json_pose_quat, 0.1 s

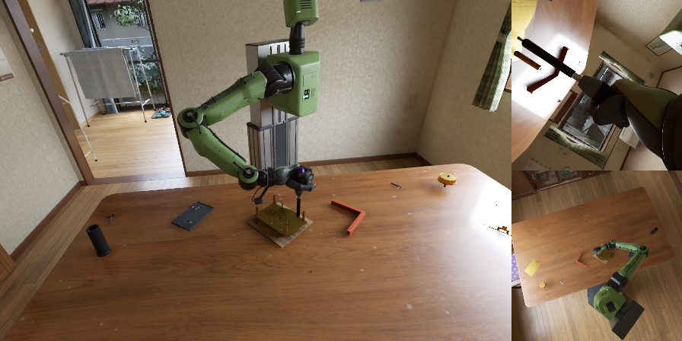R 435 -273 952, 93 36 -5, -36 93 -3, 0, tips 35 65 102, 20 37 69, 5 36 68, -9 33 62. Base. Camera 914 -834 1440, -71 49 -51, 59 80 -6
{"arm": {"position": [0.435, -0.273, 0.952], "rotation": [0.679, -0.142, 0.711, 0.114], "gripper": 0.000, "thumb": [0.035, 0.065, 0.102], "index": [0.020, 0.037, 0.069], "middle": [0.005, 0.036, 0.068], "ring": [-0.009, 0.033, 0.062]}, "base": [0.000, 0.000, 0.000]}

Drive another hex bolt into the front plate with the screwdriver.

{"arm": {"position": [0.434, -0.274, 0.955], "thumb": [0.033, 0.069, 0.100], "index": [0.021, 0.045, 0.056], "middle": [0.005, 0.043, 0.058], "ring": [-0.010, 0.044, 0.053]}}
